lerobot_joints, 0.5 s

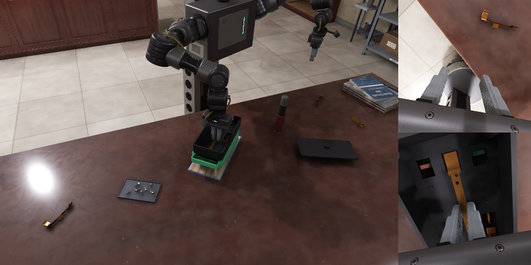R joints 113 56 -127 99 -70 11 15, 492 -454 96, -1 2 -100, -90 -43 0, 10. L joints 130 41 -126 122 -68 21 6, 449 300 211, 0 0 -100, 34 -94 0, 50. Torso joints 656. Base. Camera 1166 -1140 922, -58 51 -64, 66 75 0
{"right_j1.pos": 112.5, "right_j2.pos": 55.9, "right_j3.pos": -127.0, "right_j4.pos": 99.2, "right_j5.pos": -70.2, "right_j6.pos": 10.7, "right_j7.pos": 15.4, "right_grip.pos": 9, "left_j1.pos": 130.2, "left_j2.pos": 40.8, "left_j3.pos": -126.1, "left_j4.pos": 122.4, "left_j5.pos": -67.7, "left_j6.pos": 20.9, "left_j7.pos": 6.3, "left_grip.pos": 46, "t1.pos": 656.3, "forward.pos": 0.0, "left.pos": 0.0, "turn_left.pos": 0.0}

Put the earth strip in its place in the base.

{"right_j1.pos": 111.6, "right_j2.pos": 55.8, "right_j3.pos": -127.0, "right_j4.pos": 98.5, "right_j5.pos": -69.4, "right_j6.pos": 10.4, "right_j7.pos": 15.0, "right_grip.pos": 0, "left_j1.pos": 130.2, "left_j2.pos": 40.7, "left_j3.pos": -126.1, "left_j4.pos": 122.3, "left_j5.pos": -67.7, "left_j6.pos": 20.9, "left_j7.pos": 6.3, "left_grip.pos": 46, "t1.pos": 656.4, "forward.pos": 0.3, "left.pos": 0.0, "turn_left.pos": 0.0}
